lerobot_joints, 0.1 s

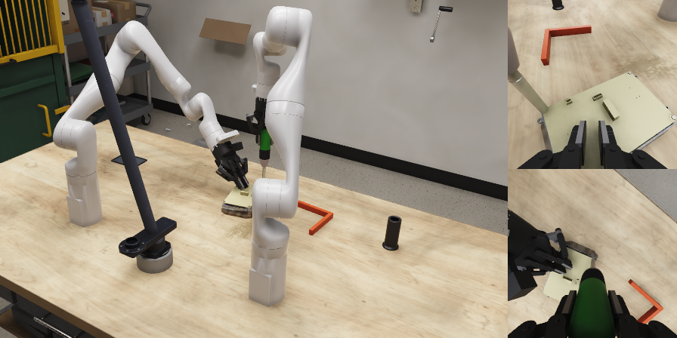R joints 24 33 -12 79 6 69 0, 497 -57 220, -1 2 -100, 59 -80 -2, 35. L joints -14 62 -43 103 -23 29 115, 447 2 60, -19 -72 -66, -96 26 -1, 14. Camera -912 -861 917, 77 46 -45, 52 -85 2
{"right_j1.pos": 24.3, "right_j2.pos": 32.6, "right_j3.pos": -11.8, "right_j4.pos": 79.4, "right_j5.pos": 6.1, "right_j6.pos": 68.6, "right_j7.pos": -0.1, "right_grip.pos": 41, "left_j1.pos": -13.8, "left_j2.pos": 61.6, "left_j3.pos": -43.5, "left_j4.pos": 103.2, "left_j5.pos": -23.5, "left_j6.pos": 28.9, "left_j7.pos": 115.0, "left_grip.pos": 17}

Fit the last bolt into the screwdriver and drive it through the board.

{"right_j1.pos": 24.2, "right_j2.pos": 32.6, "right_j3.pos": -11.9, "right_j4.pos": 80.1, "right_j5.pos": 6.1, "right_j6.pos": 67.5, "right_j7.pos": -0.1, "right_grip.pos": 30, "left_j1.pos": -13.3, "left_j2.pos": 62.4, "left_j3.pos": -42.9, "left_j4.pos": 103.3, "left_j5.pos": -23.3, "left_j6.pos": 27.9, "left_j7.pos": 115.1, "left_grip.pos": 16}
